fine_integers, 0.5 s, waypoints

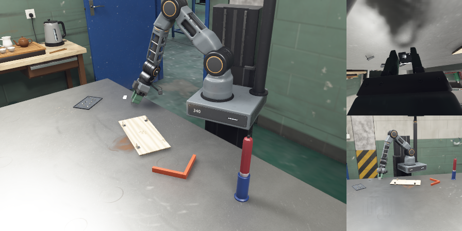R 128 -430 795, 36 -35 -87, 71 71 0, 30. Base. Camera 1324 462 1477, -77 -43 -47, -48 88 -2
12783,-43027,79500,10111,24431,-2679,3018,0,0,0

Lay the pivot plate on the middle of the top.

13170,-42230,80882,9996,26250,-1682,2900,0,0,0
